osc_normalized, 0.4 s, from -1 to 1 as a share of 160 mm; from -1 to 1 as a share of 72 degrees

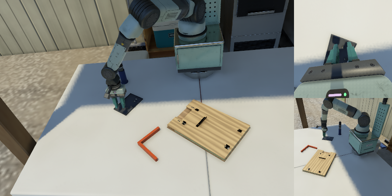R 330 -433 803, 7 -2 -100, -2 -100 1, 28. Camera 1205 -51 1654, -72 -19 -67, -10 98 -16

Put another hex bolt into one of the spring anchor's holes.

[0.005, 0.018, -0.048, 0.000, 0.000, 0.000, 0.57]
